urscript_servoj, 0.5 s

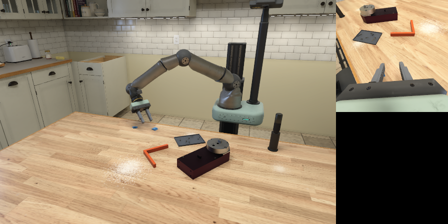R joints 52 57 -14 71 54 87 44, 464 -426 74, 45 61 -65, 80 -59 0, 40. Torso joints 430. Base. Camera 1518 95 608, -87 -32 -38, -34 94 -2
servoj([0.9093, 0.9874, -0.2488, 1.2334, 0.9470, 1.5242, 0.7594])
rq_move(162)
set_torso([0.430])
set_base([0.000, 0.000, 0.0000])

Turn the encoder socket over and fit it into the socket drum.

servoj([1.0488, 1.0015, -0.2282, 1.3747, 1.2822, 1.3242, 0.8017])
